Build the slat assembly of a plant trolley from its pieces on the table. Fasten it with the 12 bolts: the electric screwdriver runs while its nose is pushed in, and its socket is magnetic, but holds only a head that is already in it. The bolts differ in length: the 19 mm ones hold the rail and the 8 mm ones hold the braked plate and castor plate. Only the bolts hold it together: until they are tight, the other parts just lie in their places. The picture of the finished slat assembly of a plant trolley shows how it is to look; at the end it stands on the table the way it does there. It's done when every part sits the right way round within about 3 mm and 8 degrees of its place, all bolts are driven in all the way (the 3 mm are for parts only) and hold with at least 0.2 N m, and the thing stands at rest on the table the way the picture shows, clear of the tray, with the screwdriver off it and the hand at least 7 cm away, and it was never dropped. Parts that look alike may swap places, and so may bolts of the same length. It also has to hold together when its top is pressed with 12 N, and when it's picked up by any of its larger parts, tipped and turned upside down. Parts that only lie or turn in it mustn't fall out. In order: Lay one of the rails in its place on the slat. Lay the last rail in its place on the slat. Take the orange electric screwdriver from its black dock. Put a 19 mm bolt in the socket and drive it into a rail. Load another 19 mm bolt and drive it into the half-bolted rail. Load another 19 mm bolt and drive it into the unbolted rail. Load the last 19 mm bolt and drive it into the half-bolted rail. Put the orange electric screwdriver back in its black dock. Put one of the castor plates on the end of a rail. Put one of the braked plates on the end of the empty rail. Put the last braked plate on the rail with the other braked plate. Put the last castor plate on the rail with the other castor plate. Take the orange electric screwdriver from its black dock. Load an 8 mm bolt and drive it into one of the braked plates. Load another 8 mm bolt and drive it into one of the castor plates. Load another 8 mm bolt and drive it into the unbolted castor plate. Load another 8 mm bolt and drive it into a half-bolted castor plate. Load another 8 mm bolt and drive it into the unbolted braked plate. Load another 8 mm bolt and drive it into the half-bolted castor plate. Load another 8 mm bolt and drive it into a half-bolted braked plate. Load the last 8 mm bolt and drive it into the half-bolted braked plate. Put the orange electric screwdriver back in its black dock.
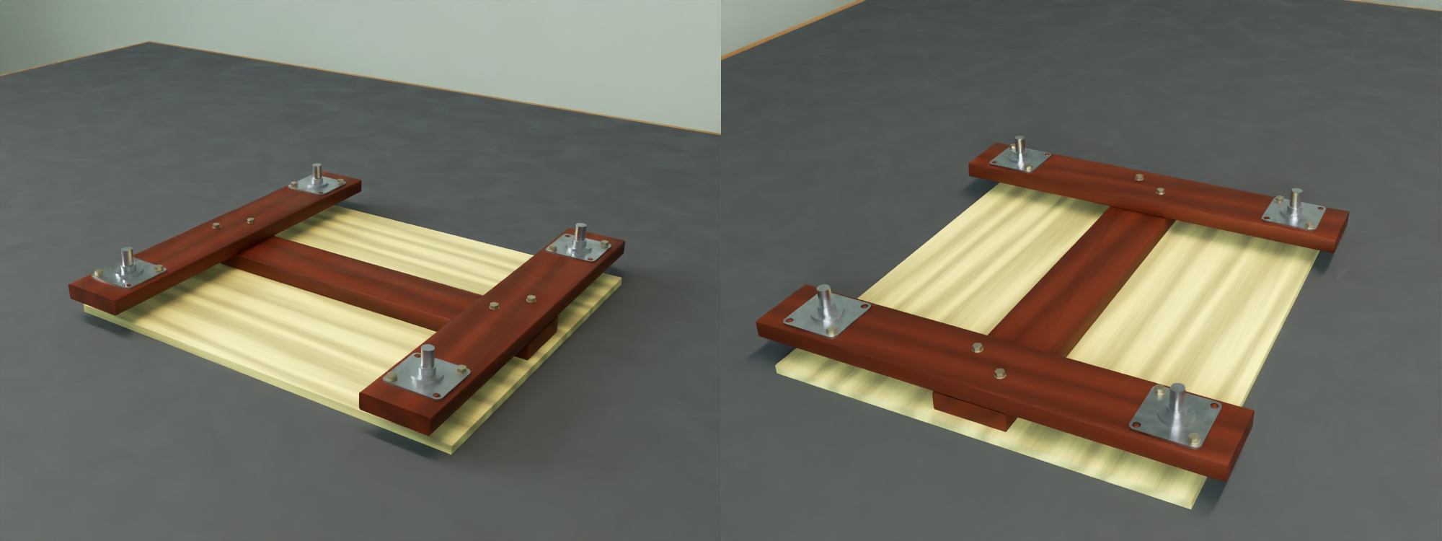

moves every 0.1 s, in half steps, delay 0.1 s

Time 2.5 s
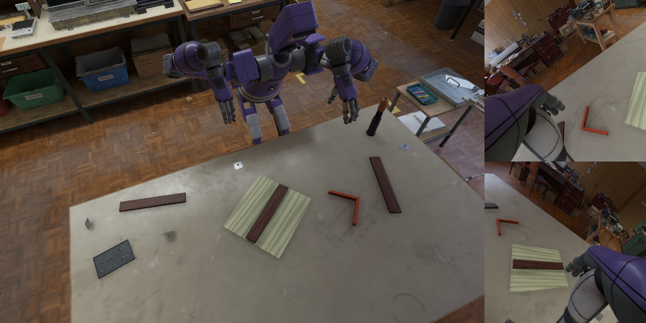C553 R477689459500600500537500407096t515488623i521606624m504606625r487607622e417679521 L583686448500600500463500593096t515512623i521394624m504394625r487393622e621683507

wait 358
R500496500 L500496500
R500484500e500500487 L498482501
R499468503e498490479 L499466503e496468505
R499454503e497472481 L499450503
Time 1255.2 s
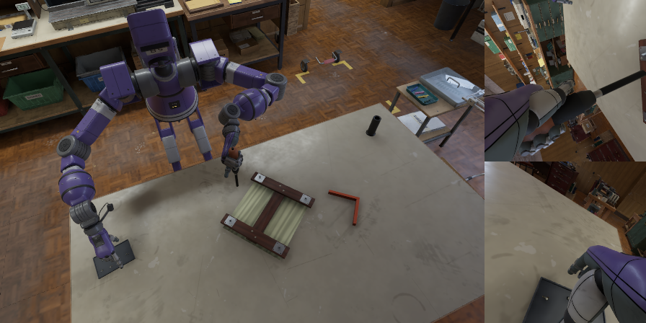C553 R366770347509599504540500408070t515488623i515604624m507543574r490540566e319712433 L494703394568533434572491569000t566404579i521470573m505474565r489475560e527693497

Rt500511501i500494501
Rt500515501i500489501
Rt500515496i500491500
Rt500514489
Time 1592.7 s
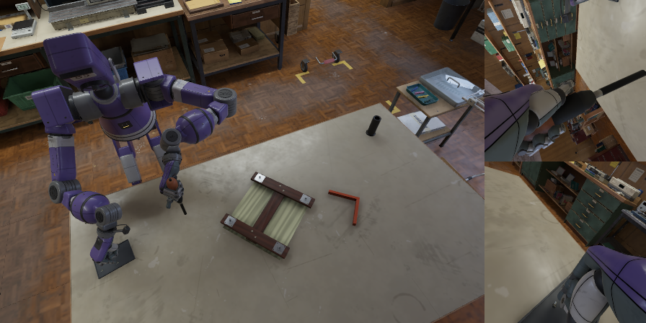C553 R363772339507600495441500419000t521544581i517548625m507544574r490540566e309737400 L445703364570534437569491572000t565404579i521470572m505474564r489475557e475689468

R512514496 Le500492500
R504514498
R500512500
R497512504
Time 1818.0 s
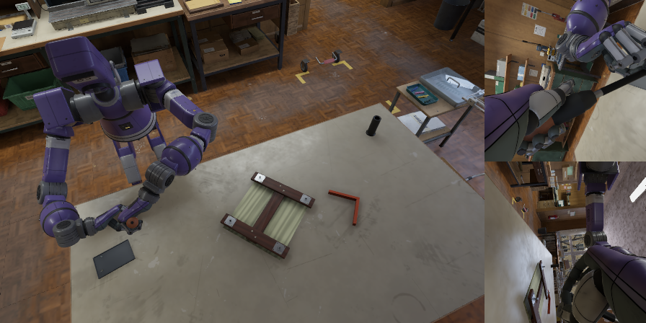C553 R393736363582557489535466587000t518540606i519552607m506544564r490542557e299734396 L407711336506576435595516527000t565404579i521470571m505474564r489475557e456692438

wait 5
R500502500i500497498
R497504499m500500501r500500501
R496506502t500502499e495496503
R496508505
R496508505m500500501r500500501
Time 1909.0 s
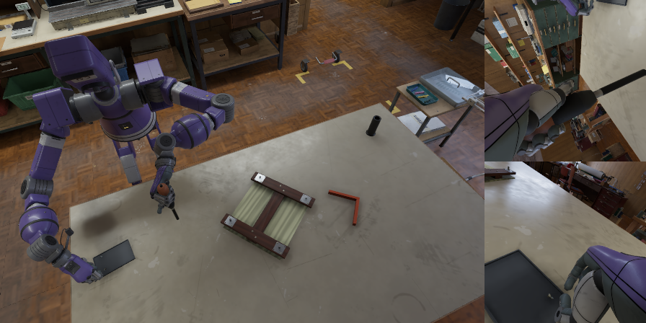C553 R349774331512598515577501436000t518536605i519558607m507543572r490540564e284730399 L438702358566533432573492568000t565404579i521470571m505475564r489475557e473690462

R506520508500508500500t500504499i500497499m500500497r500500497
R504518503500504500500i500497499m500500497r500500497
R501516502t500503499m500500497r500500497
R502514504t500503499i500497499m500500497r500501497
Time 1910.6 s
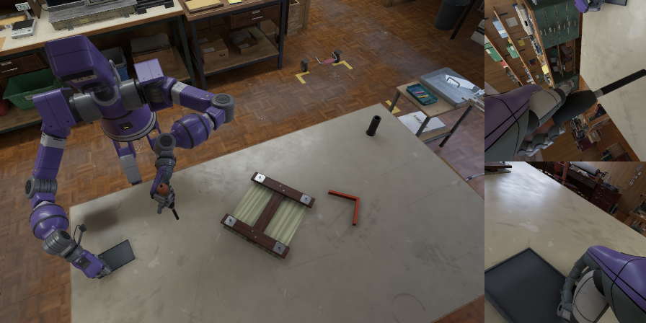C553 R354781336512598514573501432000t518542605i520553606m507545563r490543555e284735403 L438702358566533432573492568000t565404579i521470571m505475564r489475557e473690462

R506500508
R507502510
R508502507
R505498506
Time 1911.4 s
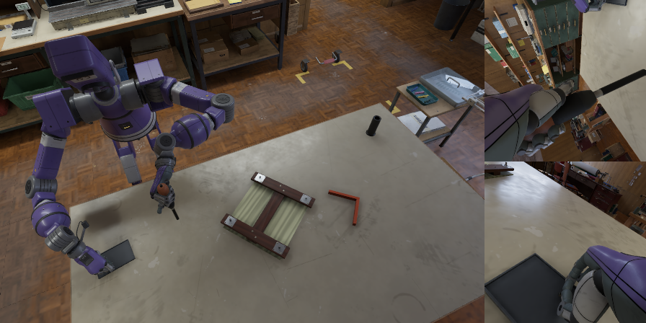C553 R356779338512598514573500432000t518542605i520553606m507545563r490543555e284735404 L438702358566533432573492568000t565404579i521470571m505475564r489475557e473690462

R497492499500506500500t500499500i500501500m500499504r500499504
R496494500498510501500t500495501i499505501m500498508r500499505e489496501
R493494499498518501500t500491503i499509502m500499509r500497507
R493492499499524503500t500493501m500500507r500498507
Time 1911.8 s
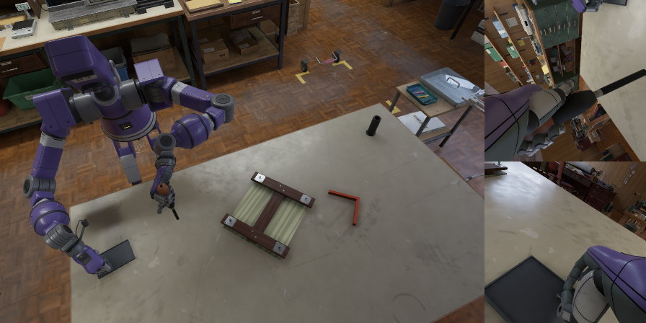C553 R355777338513598512569500428000t518539605i519556607m507543568r490542559e282734404 L438702358566533432573492568000t565404579i521470571m505475564r489475557e473690462

R493490499497530504500i499504501m499501504
R492488497497534504500
R490488498497538504500
R490488498497538504500m500500501
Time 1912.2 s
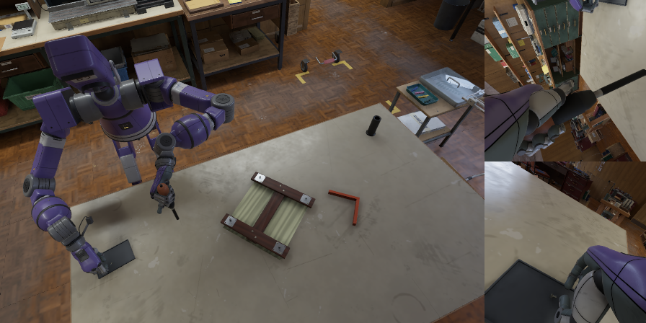C553 R353775337513599508550500414004t518533606i518561608m506544574r490540565e280735406 L438702358566533432573492568000t565404579i521470571m505475564r489475557e473690462

R490488498498536505500
R490490498498532505500
R492490497498528505500
R493492499499524503500
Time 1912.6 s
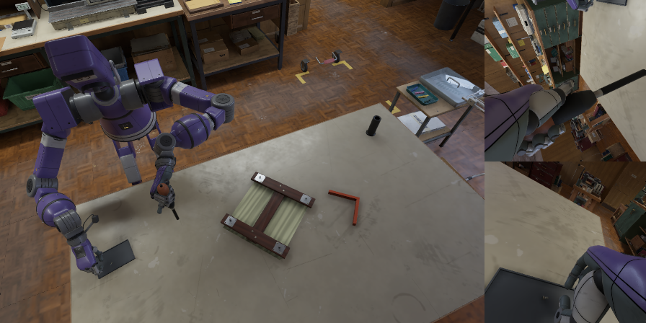C553 R351772337511599503526500404004t518533606i518561608m506543574r490540566e282738407 L438702358566533433573492568000t565404579i521470571m505475564r489475557e473690462

R495492498499520503500
R496494500499516503500
R497496499
R497498499501504502500
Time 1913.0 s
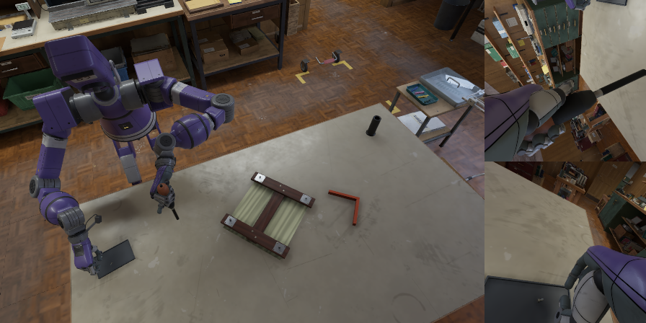C553 R350771337510600501513500401004t518533606i518561608m506543574r490540566e284739407 L438702358566533433573492568000t565404579i521470571m505475564r489475557e473690462

hold
hold
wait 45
Rt500501499i500498502
Rt501506492i499495510
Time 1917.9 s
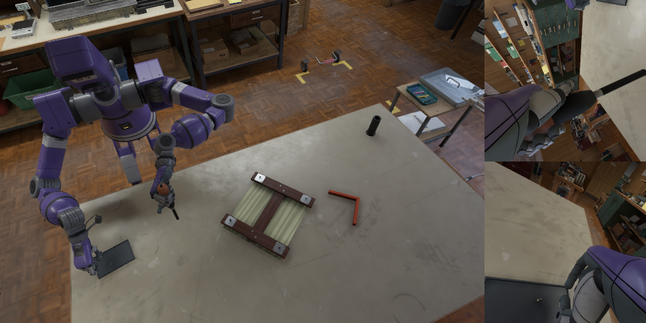C553 R350770336509600501512500401004t518533606i518561608m506543574r490540566e284739407 L438702358566533432573492568000t565404579i521470571m505475564r489475557e473690462

Rt502510483i499493516
Rt503509480i500488512
Rt502505484i500490505
hold
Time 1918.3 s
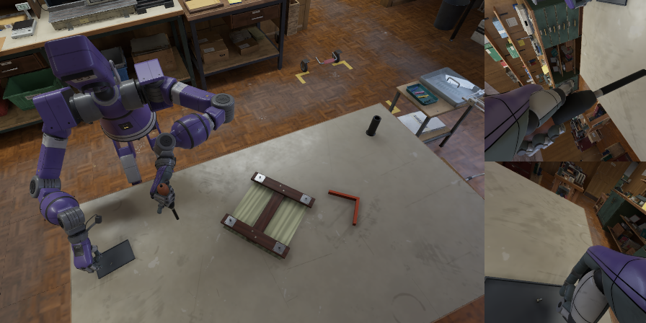C553 R350770336509600501512500401000t520543588i517553625m506544574r490540566e284739407 L438702358566533432573492568000t565404579i521470571m505475564r489475557e473690462

Rt500501495i500496499
hold
hold
hold
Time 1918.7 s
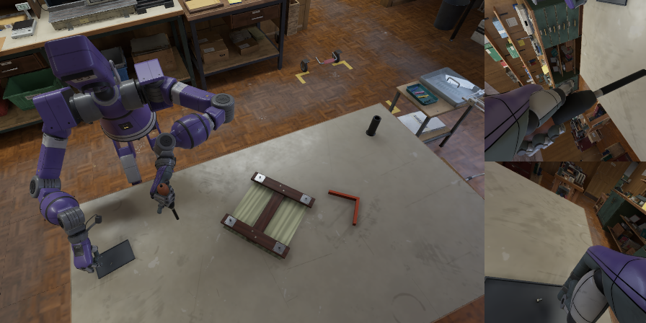C553 R350770336509600501512500401000t520544581i517548624m506544574r490540566e284739407 L438702358566533432573492568000t565404579i521470571m505475564r489475557e473690462

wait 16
R503500501
R511502503
R521506505
R531510507
R538512507
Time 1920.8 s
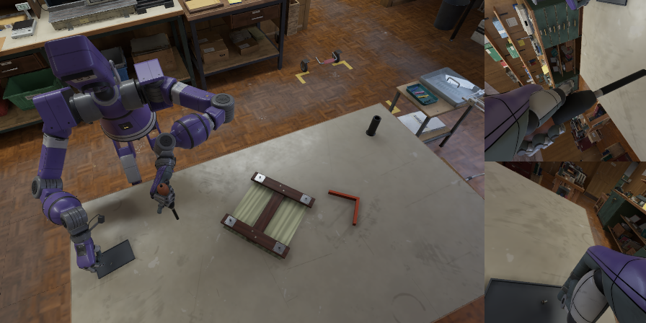C553 R353771337509600501512500401000t520544581i517548624m506544574r490540566e286739407 L438702358566533433573492568000t565404579i521470571m505475564r489475557e473690462

R531512508
R522512507
R511512503
R503514501
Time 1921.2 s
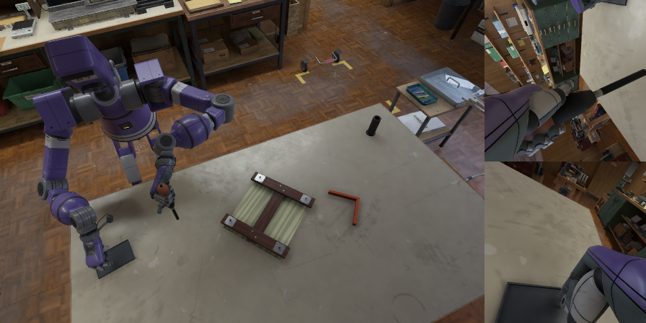C553 R359774339509600501512500401000t520544581i517548624m506544574r490540566e291741406 L438702358566533433573492568000t565404579i521470571m505475564r489475557e473690462

R498512501
R496508502
R496504505
R496502505
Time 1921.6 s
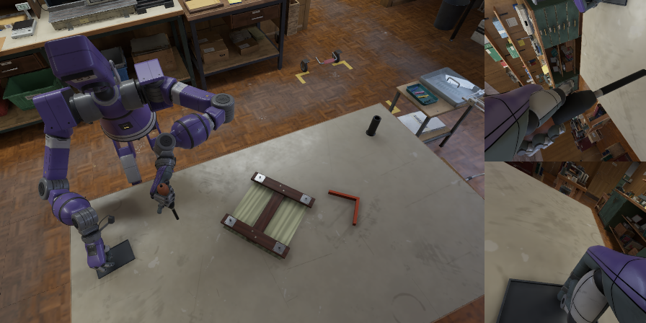C553 R358776339509600501512500401000t520544581i517548624m506544574r490540566e291742407 L438702358566533432573492568000t565404579i521470571m505475564r489475557e473690462

R497500506
R497500506
R494500505
R494500505
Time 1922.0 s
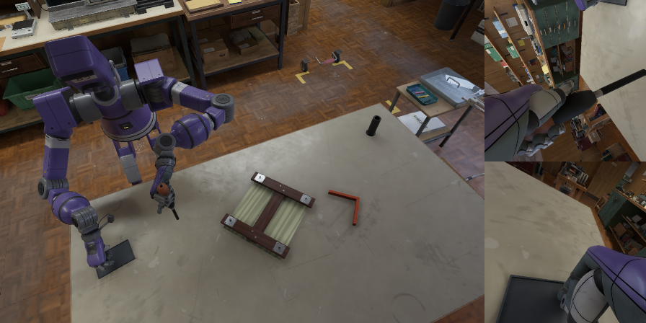C553 R357776340509600501512500401000t520544581i517548624m506544574r490540566e290743408 L438702358566533432573492568000t565404579i521470571m505475564r489475557e473690462

R494500505
R494500505
R491498505e487494500
R490498503
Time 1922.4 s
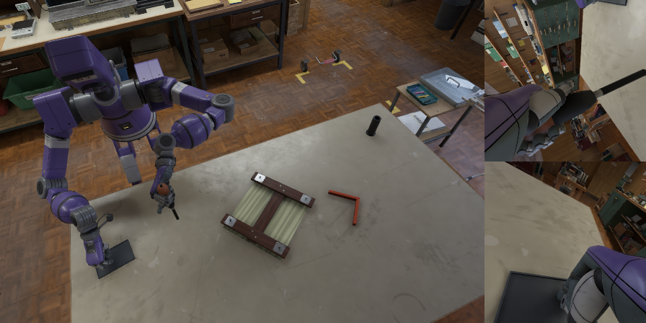C553 R356776341509600501512500401000t520544581i517548624m506544574r490540566e288743409 L438702358566533432573492568000t565404579i521470571m505475564r489475557e473690462

R492498502
R492500502
R493500499
R493500499
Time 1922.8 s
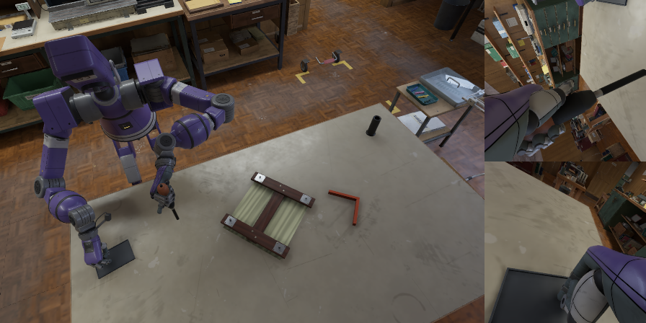C553 R354776341509600501512500401000t520544581i517548624m506544574r490540566e286742409 L438702358566533432573492568000t565404579i521470571m505475564r489475557e473690462

hold
R496498502
R498494501
R499488503
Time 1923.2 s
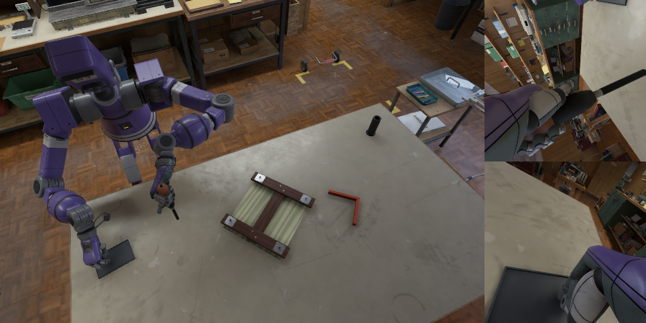C553 R353776342509600501512500401000t520544581i517548624m506544574r490540566e285742409 L438702358566533432573492568000t565404579i521470571m505475564r489475557e473690462

R502484504
R502486504
R501492502500504500500
R498496501500510500500
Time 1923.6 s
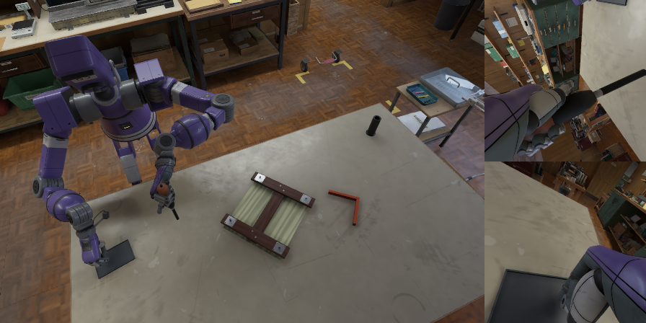C553 R354773342509600501512500401000t520544581i517548624m506544574r490540566e285741409 L438702358566533432573492568000t565404579i521470571m505475564r489475557e473690462

R498496501499516498500
R496496500500522500500
R496496500500530500500
R496496500500536500500
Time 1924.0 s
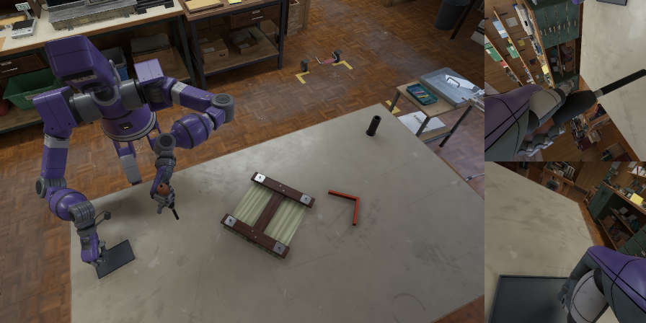C553 R353772342510600500498500400000t520544581i517548624m506544574r490540566e287742409 L438702358566533433573492568000t565404579i521470571m505475564r489475557e473690462

R494496501500538500500
R494496501500538500500
R494496501500538500500
R495496503500540500500e531506495
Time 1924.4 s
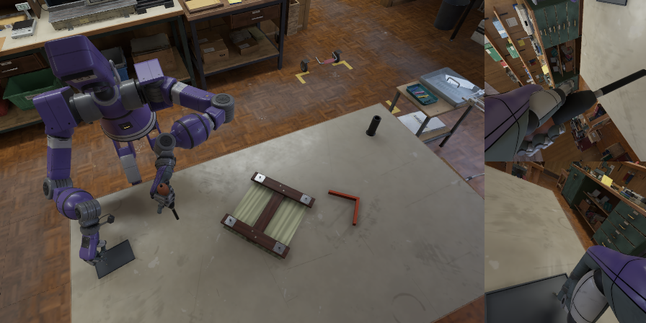C553 R352771342510599497470500405000t520544581i517548624m506544574r490540566e293745409 L438702358566533433573492568000t565404579i521470571m505475564r489475557e473690462

R495496503499538503500
R495496503499536503500
R494496501500532500500
R496496500500526500500
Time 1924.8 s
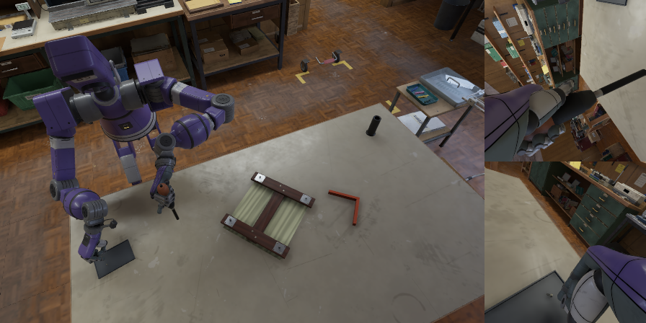C553 R350770343508599494445499416000t520544581i517548624m506544574r490540566e300746408 L438702358566533433573492568000t565404579i521470571m505475564r489475557e473690462

R496498500500522500500
R496498502500518500500
R496498502500512500500
R497498499
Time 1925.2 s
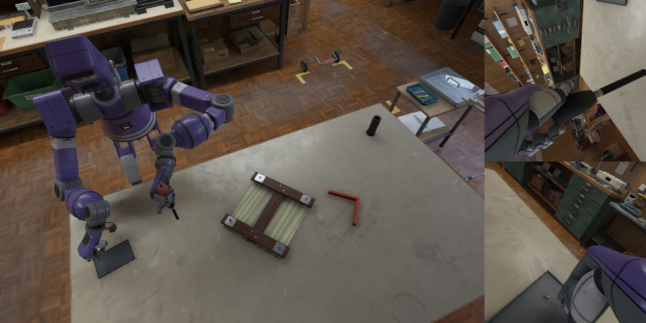C553 R349770343508599492433500426000t520544581i517548624m506544574r490540566e305746408 L438702358566533433573492568000t565404579i521470571m505475564r489475557e473690462

R499500498500502500500
R500500500
hold
hold
hold
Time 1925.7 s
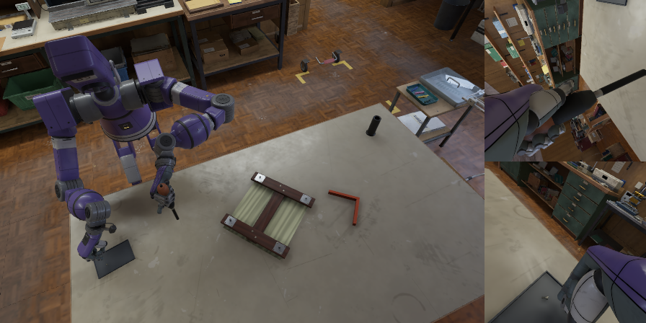C553 R349770342508599492432500427000t520544581i517548624m506544574r490540566e305746408 L438702358566533432573492568000t565404579i521470571m505475564r489475557e473690462

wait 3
Rt500500507i499508502
Rt499491529i498527505
Rt496467542i498546502
Rt495449534i499548497
Rt496455515i500532495
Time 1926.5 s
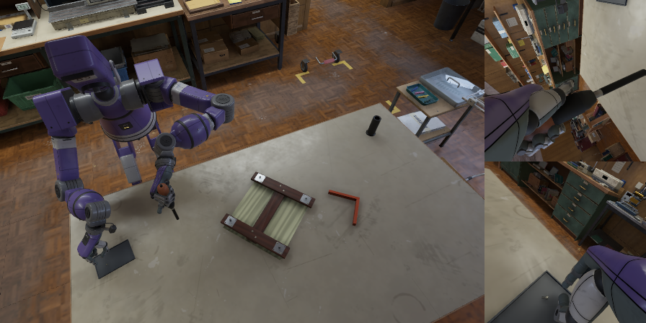C553 R349770342508599492432500427008t519536609i515574629m506544575r490540566e305746408 L438702358566533432573492568000t565404579i521470571m505475564r489475557e473690462

Rt498472500
Rt499488498
hold
hold
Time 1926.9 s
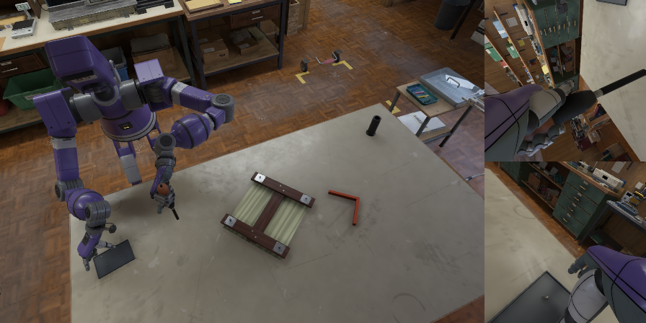C553 R349770342508599492432500427071t515488623i515605624m506544575r490540566e305746408 L438702358566533432573492568000t565404579i521470571m505475564r489475557e473690462

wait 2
Rt500507502i500498501
Rt501513502i500492502
Rt501515500i500489501
Rt500511498i500488501
Rt500508493i500493499
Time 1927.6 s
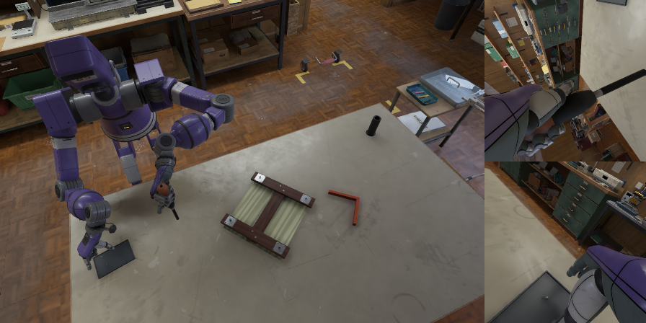C553 R349770342508599492432500427056t515500625i515597626m506544575r490540566e305746408 L438702358566533432573492568000t565404579i521470571m505475564r489475557e473690462

Rt500509487i500491490
Rt501510485i500490485
Rt501510488i501490483
Rt501512494i501490490
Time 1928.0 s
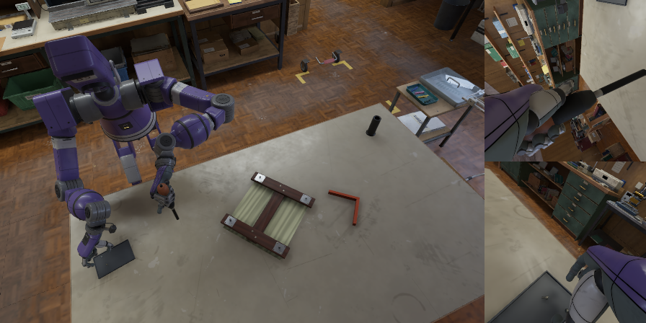C553 R349770342508599492432500427036t516513613i515583617m506544575r490540566e305746408 L438702358566533432573492568000t565404579i521470571m505475564r489475557e473690462

Rt501510498i502489496
Rt501512499i501490499
Rt501507499i502488500
Ri500495500
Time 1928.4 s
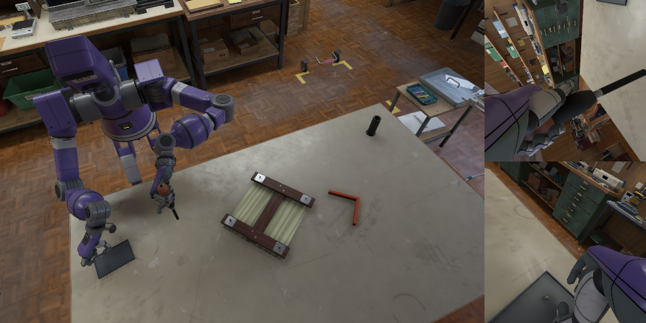C553 R349770342508599492432500427016t517525607i517570608m506544575r490540566e305746408 L438702358566533432573492568000t565404579i521470571m505475564r489475557e473690462

Rt500502500i500495500
Rt500499501i500499500
Rt500497500i501495499m500500499r500500499
Rt500501498i501492497m500500497r500500497
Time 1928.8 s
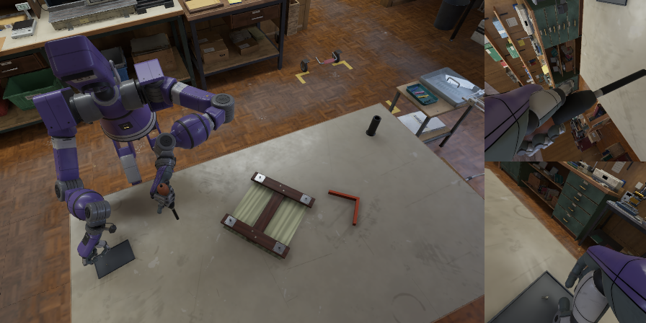C553 R349770342508599492432500427008t517530606i518563608m506543574r490540566e305746408 L438702358566533432573492568000t565404579i521470571m505475564r489475557e473690462

Rt500504497i501492497
Rt500506498m500500497r500500497
Rt500505499m500500497r500500497
Rt500501502i499506503m500500502r500500504
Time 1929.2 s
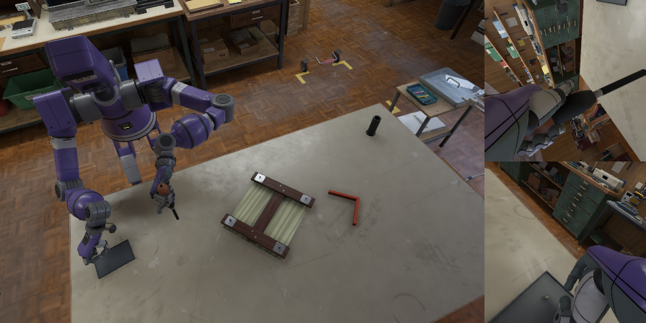C553 R349770342508599492432500427002t518532604i519556605m506543571r490540562e305746408 L438702358566533432573492568000t565404579i521470571m505475564r489475557e473690462

Rt500499502i499506503m500500502
hold
Rm500500502
Rm500500502
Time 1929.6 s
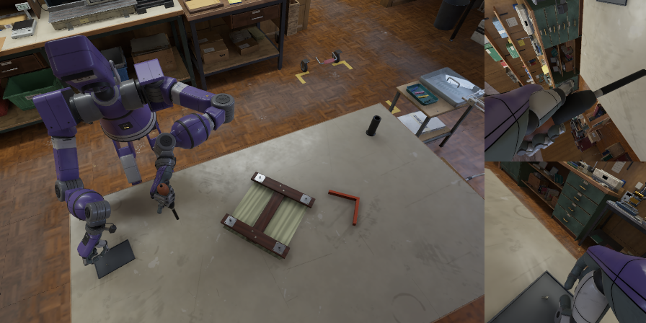C553 R349770342508599492432500427003t518534606i518560608m506543572r490540566e305746408 L438702358566533432573492568000t565404579i521470571m505475564r489475557e473690462

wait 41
R502502499500498500500
R503506496501494502500t500501500i500499500
R503510494501488502500
R507514492500482500500i500498500
